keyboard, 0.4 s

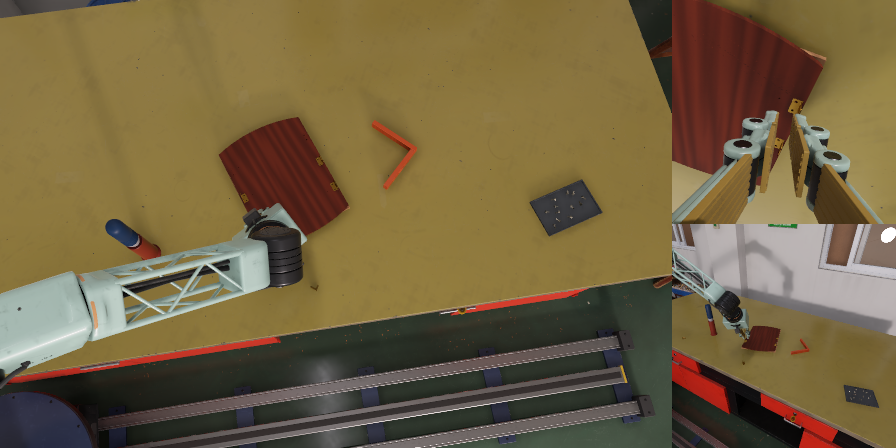R -183 1161 370, -23 86 46, -79 11 -61, 14. Base. Camera 1235, -1 95 30, 100 1 0

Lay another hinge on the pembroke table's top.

> d23 s31 k11 q5 l11
